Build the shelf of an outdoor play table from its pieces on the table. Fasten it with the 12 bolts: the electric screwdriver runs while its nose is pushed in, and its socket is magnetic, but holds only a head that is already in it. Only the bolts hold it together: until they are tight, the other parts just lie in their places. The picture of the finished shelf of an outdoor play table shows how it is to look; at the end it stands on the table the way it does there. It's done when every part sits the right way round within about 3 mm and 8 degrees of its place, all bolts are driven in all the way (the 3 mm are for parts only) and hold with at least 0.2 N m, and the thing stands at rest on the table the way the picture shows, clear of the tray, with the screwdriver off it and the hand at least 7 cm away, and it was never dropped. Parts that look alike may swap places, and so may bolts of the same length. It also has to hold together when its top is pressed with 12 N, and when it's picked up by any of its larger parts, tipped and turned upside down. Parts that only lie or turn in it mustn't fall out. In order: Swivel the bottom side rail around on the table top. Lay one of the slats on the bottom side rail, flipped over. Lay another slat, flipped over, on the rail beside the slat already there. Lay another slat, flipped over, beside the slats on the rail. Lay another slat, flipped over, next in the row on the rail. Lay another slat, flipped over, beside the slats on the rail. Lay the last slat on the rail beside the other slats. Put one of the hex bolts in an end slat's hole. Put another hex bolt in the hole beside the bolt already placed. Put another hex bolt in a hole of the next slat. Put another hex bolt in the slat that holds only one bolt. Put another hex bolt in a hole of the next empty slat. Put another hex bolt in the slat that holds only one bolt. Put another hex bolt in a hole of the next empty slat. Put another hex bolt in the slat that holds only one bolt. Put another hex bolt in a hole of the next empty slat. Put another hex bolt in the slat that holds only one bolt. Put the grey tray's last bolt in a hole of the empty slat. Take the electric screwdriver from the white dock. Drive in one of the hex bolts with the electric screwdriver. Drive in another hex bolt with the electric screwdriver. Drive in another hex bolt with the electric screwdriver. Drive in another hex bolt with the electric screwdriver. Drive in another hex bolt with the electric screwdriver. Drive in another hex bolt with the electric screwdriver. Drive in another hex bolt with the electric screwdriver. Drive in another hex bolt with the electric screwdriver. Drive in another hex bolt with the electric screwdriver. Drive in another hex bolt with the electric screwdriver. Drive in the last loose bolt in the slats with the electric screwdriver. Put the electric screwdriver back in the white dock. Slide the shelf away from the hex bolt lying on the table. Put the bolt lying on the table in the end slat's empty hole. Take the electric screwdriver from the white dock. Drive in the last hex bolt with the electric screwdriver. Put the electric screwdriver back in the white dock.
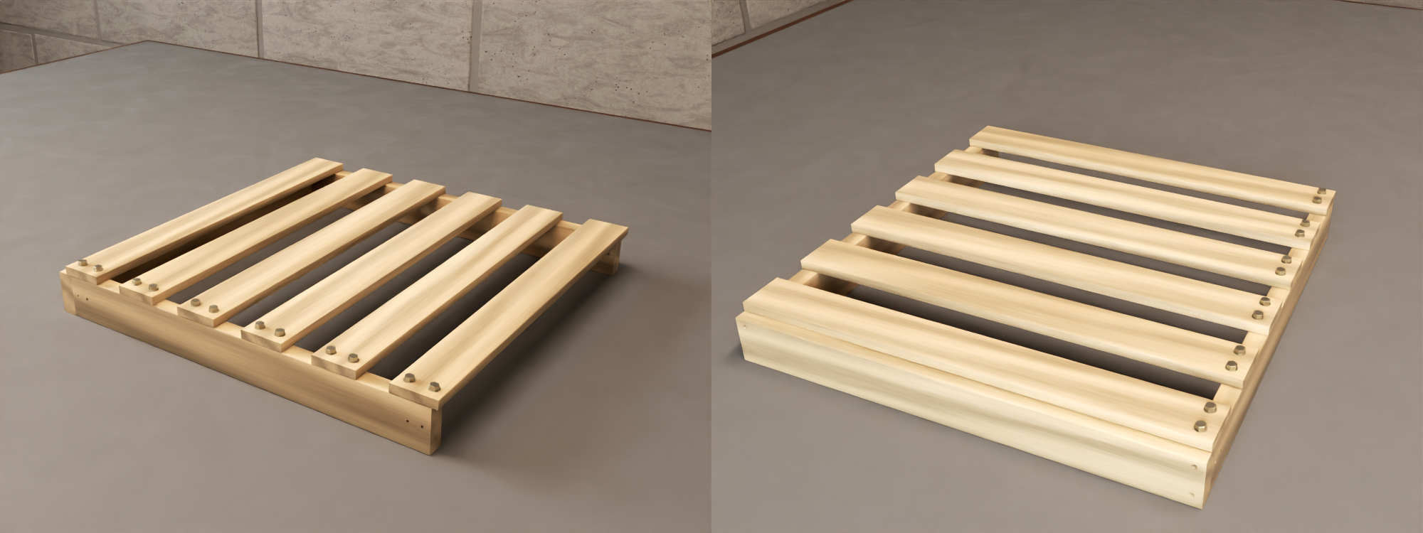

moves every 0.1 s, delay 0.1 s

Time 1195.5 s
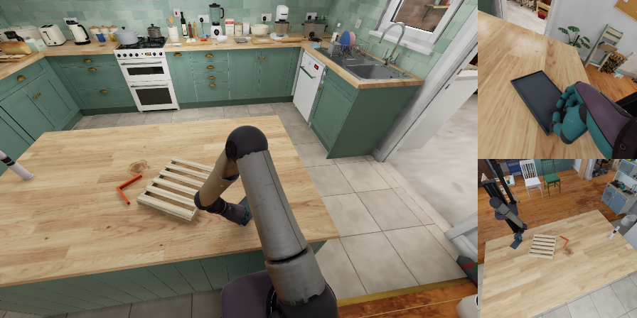C546 R500701354509595529598497480002t518534607i518559608m506543574r490540566l478539559e503574329

R499500495509498498500
hold
hold
hold
hold
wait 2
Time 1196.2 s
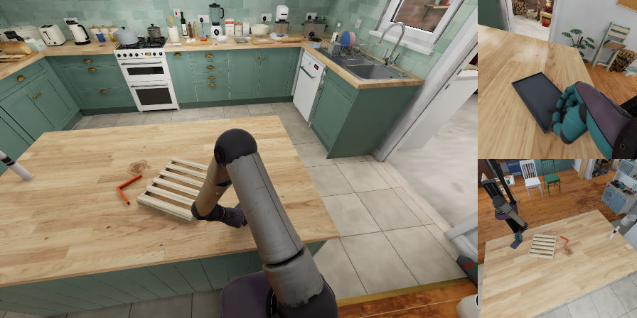C546 R499701353510593536598497481002t518534607i518559608m506543574r490540566l478539559e499575327

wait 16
R501499500
R502500502
R502500504
R503501507500501500500
R503502509
R504503510500502501500
R503504508
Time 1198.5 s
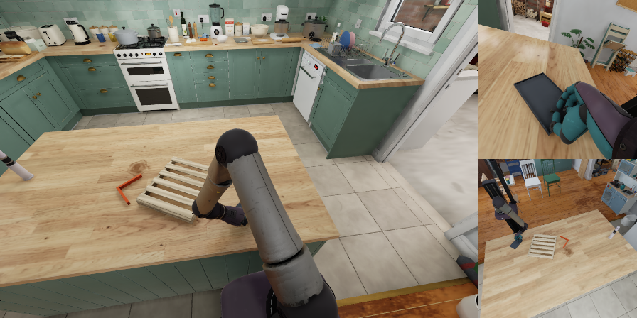C546 R500702356510593536598497481002t518534607i518559608m506543574r490540566l478539559e500576329

R502505504
R501505501
hold
R501501500
hold
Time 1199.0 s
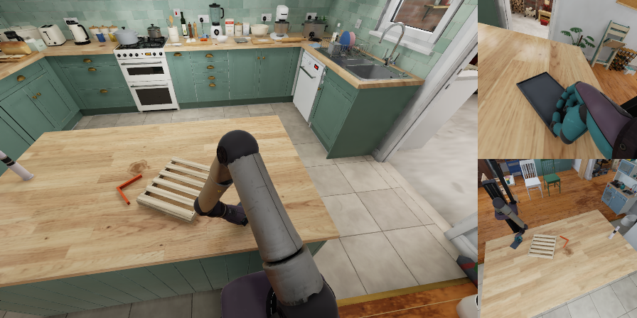C546 R500704358510593536598498480002t518534607i518559608m506543574r490540566l478539559e500577330

hold
R501500499
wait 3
Rt500505500i501495500
hold
Ri501495500
Rt500497500i500499499
Rt500497500m500500499r500500499
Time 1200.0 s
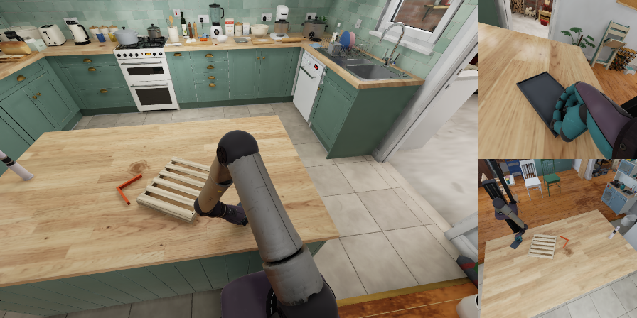C546 R500704358510593536598498480000t518538607i519555609m506543574r490540566l478539559e500577330

Rl500500499
Rt500501500i500498500m500500498r500500498
hold
hold
hold
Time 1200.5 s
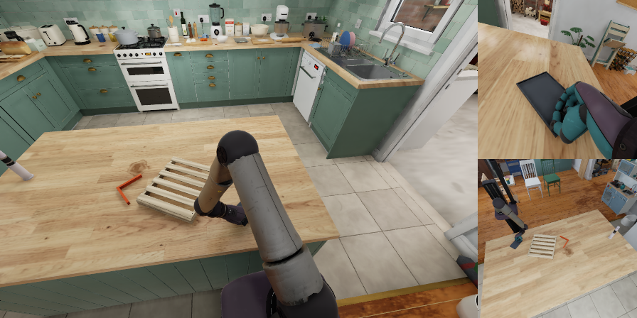C546 R500704358510593536598498480000t518537606i519554608m506543573r490540564l478539558e500577330

hold
hold
Ri500499499
Rt499502499i500498499m500500499r500500499l501500499
R501498500m500500498
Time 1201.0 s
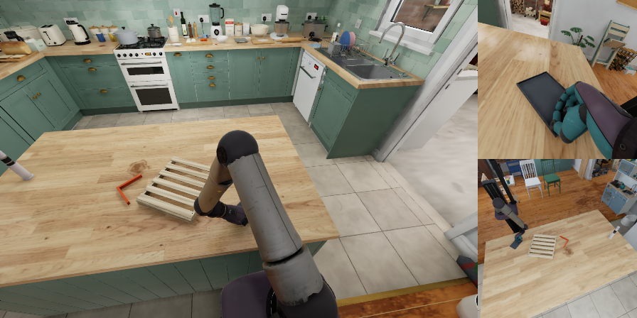C546 R500704358510593536598498480000t518537606i519553608m506543572r490540564l478539558e500577330

R501496499r500501498l500500498
R501494499t500501500
R501492499t501501500m500500499
R501490500
R501492500
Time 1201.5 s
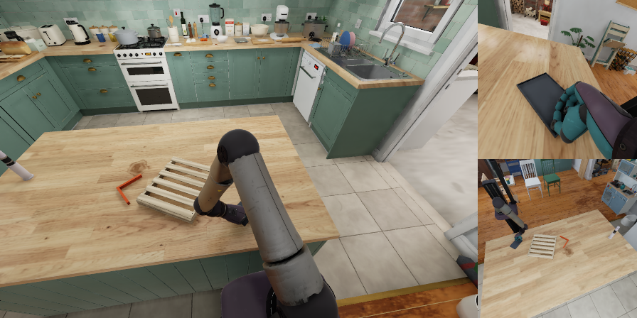C546 R500702358510593536598498480000t518538606i519553608m506543570r490541562l479539556e501575329

hold
hold
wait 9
R501498499
R500497499
R498497500501499500500
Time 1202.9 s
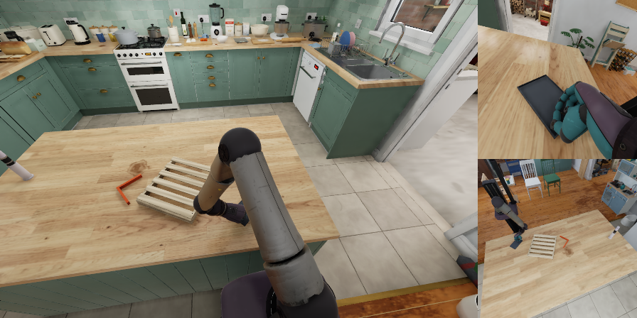C546 R500701358510593536598498480000t518538606i519553608m506543570r490541562l479539556e501574329

R492496502502497499500
R483493505505493499500
R471490507509488499500
R460488510514483499500
R452487512520480500500i500498499
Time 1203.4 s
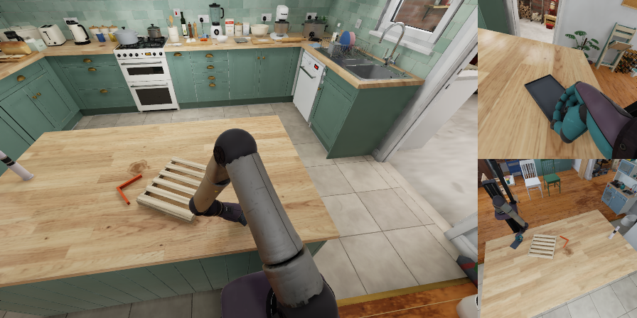C546 R495698360508591541599497487000t518538606i519553608m506543570r490541562l479539556e497574326

R450487513526479501500
R451489511530479503500
R453491507533480505500
R455493501534480507500
R459494495534482509500
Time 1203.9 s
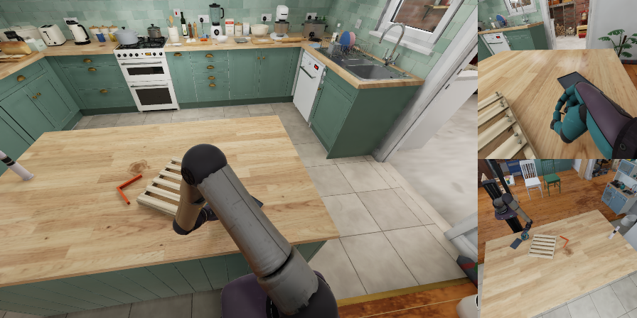C546 R470692367487565575598498519000t518538606i519553608m506543570r490541562l479539556e476580313

R463496492532483510500
R468497491529485511500
R473499491524487510500
R480501492519490508500
R487501494514494506500
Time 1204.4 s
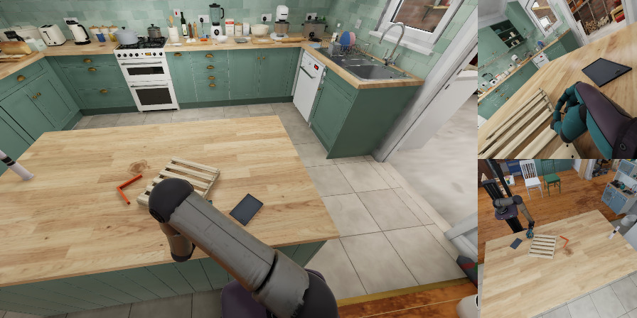C546 R454689364461524589591498541000t518538606i519553608m506543570r490541562l479539556e461596303

R493502496508496504500
R497501498504498503500
R500500499502499501500
hold
hold
